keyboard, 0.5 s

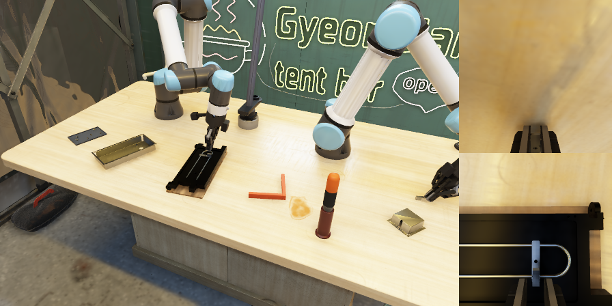R -77 714 1178, -20 98 6, 28 0 96, 17. L 710 783 948, -50 86 4, -9 0 -100, 9. Camera 811, 0 54 84, 100 0 0

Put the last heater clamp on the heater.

R> a2 r2 s8 e5 l3 L> a4 r18 s1 k1 e1 x8
